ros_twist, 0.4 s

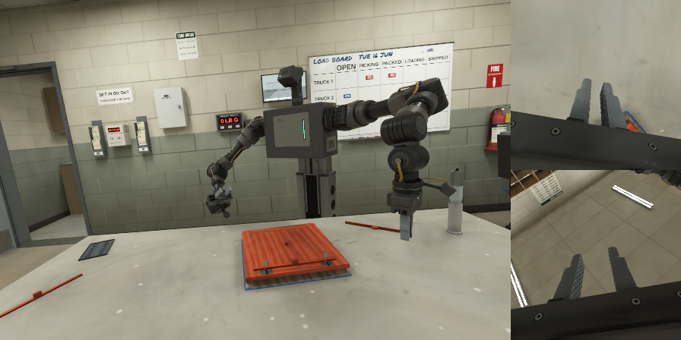R 525 -114 177, 28 79 54, -94 34 0, 34. L 492 571 112, 1 -1 -100, 100 -9 1, 14. Base. Camera 1210 677 428, -74 -65 -16, -65 76 -9

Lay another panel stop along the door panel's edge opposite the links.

right_twist: {linear: {x: 0.000, y: 0.000, z: 0.000}, angular: {x: 0.00, y: 0.00, z: 0.00}}
right_gripper: {position: 0.034}
left_twist: {linear: {x: -0.133, y: 0.182, z: -0.002}, angular: {x: 0.02, y: 0.00, z: -0.92}}
left_gripper: {position: 0.014}
cmd_vel: {linear: {x: 0.000, y: 0.000}, angular: {z: 0.000}}
